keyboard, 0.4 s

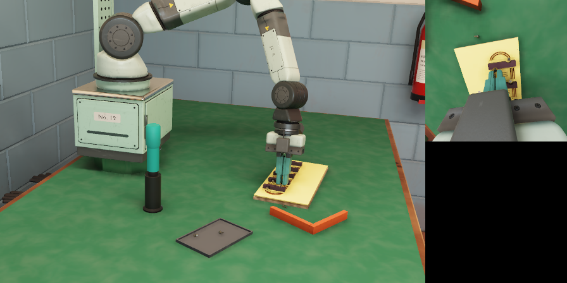R 205 514 1295, -3 98 -18, -94 3 34, 6. Camera 552, 1 31 95, 100 -4 0

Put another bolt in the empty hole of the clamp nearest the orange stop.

> f3
